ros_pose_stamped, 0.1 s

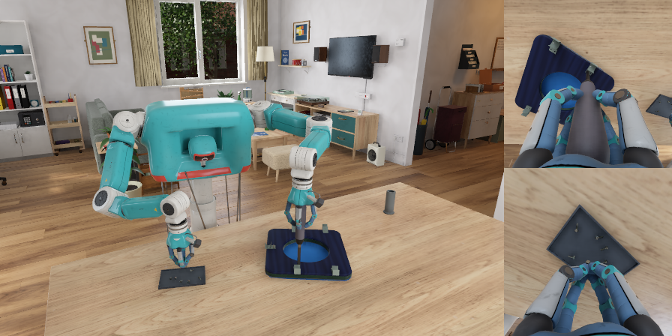R 446 -141 50, 0 4 -100, -22 -98 -4, 0, tips 0 -4 123, 5 0 123, 0 6 124, -6 0 124. L 564 219 192, -2 -1 -100, 82 -57 -1, 22, tips 0 17 122, 18 0 122, 0 -18 122, -17 0 122. Base. Camera 1446 -210 703, -91 28 -32, 30 95 -2
right_pose: {position: {x: 0.4460, y: -0.1414, z: 0.0496}, orientation: {x: -0.994, y: 0.110, z: 0.004, w: 0.018}}
right_gripper: {position: 0.0000}
right_thumb: {thumb_x: 0.0000, thumb_y: -0.0038, thumb_z: 0.1230}
right_index: {index_x: 0.0047, index_y: 0.0000, index_z: 0.1230}
right_middle: {middle_x: 0.0000, middle_y: 0.0057, middle_z: 0.1236}
right_ring: {ring_x: -0.0062, ring_y: 0.0000, ring_z: 0.1237}
left_pose: {position: {x: 0.5641, y: 0.2194, z: 0.1918}, orientation: {x: -0.886, y: -0.463, z: 0.009, w: 0.001}}
left_gripper: {position: 0.0218}
left_thumb: {thumb_x: 0.0000, thumb_y: 0.0174, thumb_z: 0.1222}
left_index: {index_x: 0.0179, index_y: 0.0000, index_z: 0.1223}
left_middle: {middle_x: 0.0000, middle_y: -0.0178, middle_z: 0.1224}
left_ring: {ring_x: -0.0173, ring_y: 0.0000, ring_z: 0.1224}
base: {forward: 0.0000, left: 0.0000, turn_left: 0.000}

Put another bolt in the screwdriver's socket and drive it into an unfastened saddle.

right_pose: {position: {x: 0.4506, y: -0.1140, z: 0.0481}, orientation: {x: -0.996, y: 0.014, z: 0.000, w: 0.086}}
right_thumb: {thumb_x: 0.0000, thumb_y: 0.0178, thumb_z: 0.1065}
right_index: {index_x: -0.0261, index_y: 0.0000, index_z: 0.0974}
right_middle: {middle_x: 0.0000, middle_y: -0.0262, middle_z: 0.0971}
right_ring: {ring_x: 0.0259, ring_y: 0.0000, ring_z: 0.0972}
left_pose: {position: {x: 0.5637, y: 0.2205, z: 0.1874}, orientation: {x: -0.886, y: -0.463, z: 0.010, w: 0.002}}
left_gripper: {position: 0.0073}
left_thumb: {thumb_x: -0.0010, thumb_y: -0.0126, thumb_z: 0.1001}
left_index: {index_x: -0.0231, index_y: -0.0030, index_z: 0.0843}
left_middle: {middle_x: -0.0020, middle_y: 0.0252, middle_z: 0.0804}
left_ring: {ring_x: 0.0257, ring_y: -0.0030, ring_z: 0.0804}
